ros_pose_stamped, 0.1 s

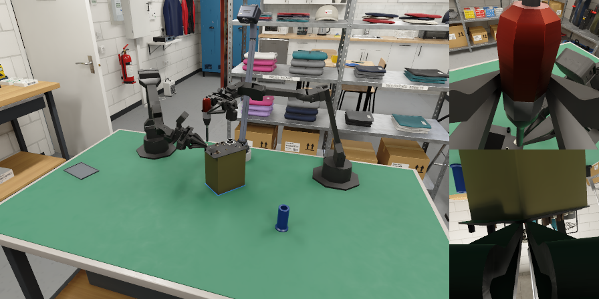R 291 -93 957, -11 95 -28, -99 -9 6, 2. L 284 -82 1105, 83 -48 -29, -50 -86 1, 33. Camera 1341 318 1507, -85 -26 -45, -29 96 0
right_pose: {position: {x: 0.2908, y: -0.0927, z: 0.9566}, orientation: {x: -0.580, y: 0.553, z: 0.458, w: 0.384}}
right_gripper: {position: 0.0017}
left_pose: {position: {x: 0.2836, y: -0.0824, z: 1.1053}, orientation: {x: 0.776, y: -0.207, z: 0.575, w: 0.158}}
left_gripper: {position: 0.0327}

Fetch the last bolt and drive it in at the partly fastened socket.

right_pose: {position: {x: 0.2908, y: -0.0929, z: 0.9567}, orientation: {x: -0.580, y: 0.553, z: 0.458, w: 0.384}}
right_gripper: {position: 0.0000}
left_pose: {position: {x: 0.2850, y: -0.0819, z: 1.1020}, orientation: {x: 0.776, y: -0.207, z: 0.575, w: 0.157}}
left_gripper: {position: 0.0224}
